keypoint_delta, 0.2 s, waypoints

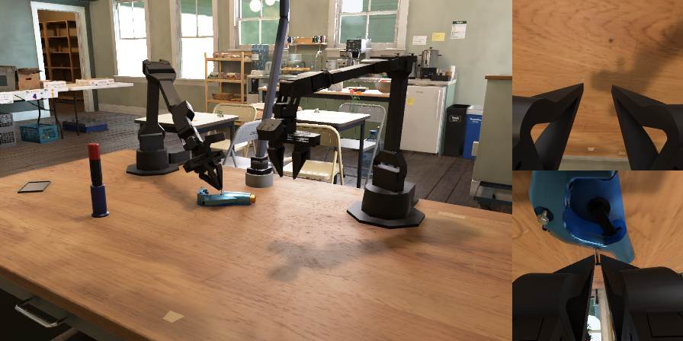R -111 388 1245, 52 77 -37, 61 -3 79, 6. L 77 278 993, -1 100 0, 84 1 -54, 34. Camera 450, 0 26 96, 100 0 0

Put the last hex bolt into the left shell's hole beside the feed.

R501502500502500506495500496 L500500500
